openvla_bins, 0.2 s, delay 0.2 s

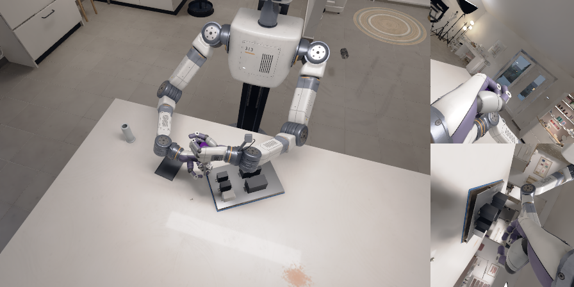R -41 140 1003, 46 85 -24, 87 -39 29, 5, tips 17 33 107, 18 62 108, 6 44 72, -10 41 64, -21 39 58. L -84 -28 853, -69 -62 38, 71 -45 55, 0, tips 36 -65 102, 20 -36 70, 6 -34 71, -9 -29 68, -21 -28 68. Base. Camera 1784, 2 -56 -83

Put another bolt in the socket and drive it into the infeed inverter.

126 125 130 130 129 132 14 128 128 128 128 128 128 128 128 128 128 127 128 128 128 128 144 128 125 128 128 128 0 128 128 128 128 128 128 127 128 129 128 128 128 128 128 128 128 128 128
